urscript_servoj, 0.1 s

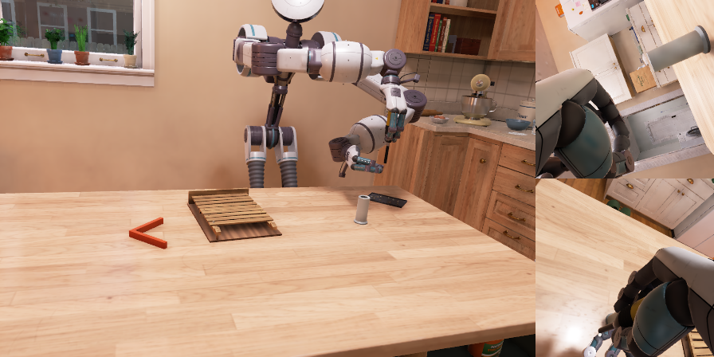R joints 109 9 -87 82 57 -95 89, 784 144 295, -14 0 -99, 94 -33 -13, 20, tips 22 39 153, 34 78 155, 8 80 154. L joints 86 37 -103 106 -36 -81 32, 784 136 166, 77 63 -7, -63 75 -18, 0, tips 24 -50 133, 28 -65 136, 9 -56 79. Torso joints 489. Base. Camera 2050 -702 539, -91 30 -29, 29 96 8
servoj([1.9024, 0.1534, -1.5149, 1.4244, 0.9989, -1.6607, 1.5515]) # right
rq_move(211) # right
set_thumb([0.022, 0.039, 0.153]) # right
set_index([0.034, 0.078, 0.155]) # right
set_middle([0.008, 0.080, 0.154]) # right
servoj([1.4978, 0.6536, -1.8003, 1.8508, -0.6309, -1.4187, 0.5591]) # left
rq_move(255) # left
set_thumb([0.024, -0.050, 0.133]) # left
set_index([0.028, -0.065, 0.136]) # left
set_middle([0.009, -0.056, 0.079]) # left
set_torso([0.489])
set_base([0.000, 0.000, 0.0000])

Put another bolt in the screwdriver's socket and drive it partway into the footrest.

servoj([1.9016, 0.1397, -1.5213, 1.4139, 1.0065, -1.7185, 1.6646]) # right
rq_move(243) # right
set_thumb([0.021, 0.062, 0.145]) # right
set_index([0.032, 0.070, 0.152]) # right
set_middle([0.008, 0.066, 0.148]) # right
servoj([1.4983, 0.6544, -1.8001, 1.8523, -0.6312, -1.4194, 0.5585]) # left
set_thumb([0.025, -0.054, 0.131]) # left
set_index([0.029, -0.062, 0.134]) # left
